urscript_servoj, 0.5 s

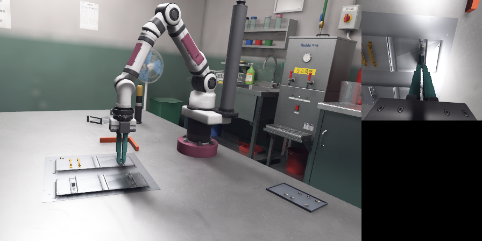R joints -6 38 117 -3 28 -83, 357 43 27, 1 3 -100, -98 21 0, 4. Camera 711 862 376, -57 -79 -22, -82 56 10
servoj([-0.1018, 0.6576, 2.0365, -0.0566, 0.4971, -1.4512])
rq_move(241)

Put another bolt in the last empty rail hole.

servoj([-0.1058, 0.6538, 2.0528, -0.0526, 0.4721, -1.0676])
rq_move(255)
